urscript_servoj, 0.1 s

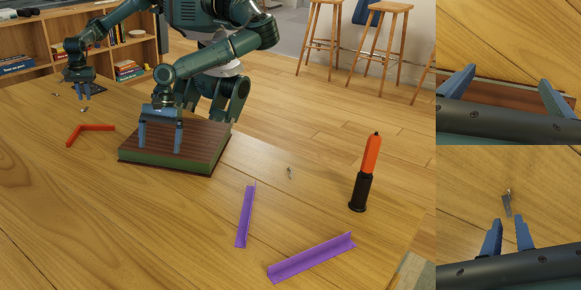R joints 43 43 -54 100 -122 95 1, 445 -231 52, 0 0 -100, 68 -73 0, 21. L joints 87 55 -107 94 -116 62 -106, 541 340 96, 34 15 -93, 42 -91 0, 100. Torso joints 394. Base. Camera 1113 1070 661, -64 -56 -52, -66 75 0
servoj([0.7439, 0.7524, -0.9340, 1.7476, -2.1305, 1.6640, 0.0241]) # right
rq_move(207) # right
servoj([1.5119, 0.9680, -1.8723, 1.6470, -2.0271, 1.0828, -1.8565]) # left
rq_move(23) # left
set_torso([0.394])
set_base([0.000, 0.000, 0.0000])

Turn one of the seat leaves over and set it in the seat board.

servoj([0.7252, 0.7449, -0.9479, 1.7180, -2.1509, 1.6270, 0.0102]) # right
servoj([1.5118, 0.9685, -1.8723, 1.6477, -2.0280, 1.0821, -1.8559]) # left
